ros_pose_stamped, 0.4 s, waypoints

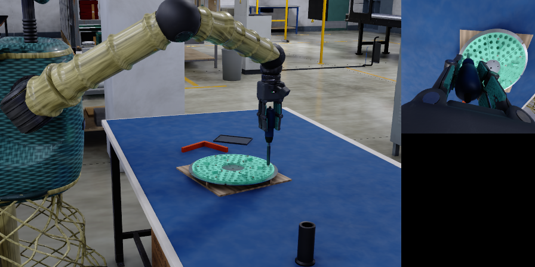R 827 -77 185, 1 0 -100, -99 -15 -1, 34. Base. Camera 370 -1765 646, 12 95 -27, 99 -13 0
pose: {position: {x: 0.8274, y: -0.0775, z: 0.1851}, orientation: {x: -0.759, y: 0.651, z: -0.002, w: 0.003}}
gripper: {position: 0.0339}
base: {forward: 0.0000, left: 0.0000, turn_left: 0.000}

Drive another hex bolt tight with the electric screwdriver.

pose: {position: {x: 0.8284, y: -0.0799, z: 0.1840}, orientation: {x: -0.759, y: 0.651, z: 0.003, w: 0.000}}
gripper: {position: 0.0240}
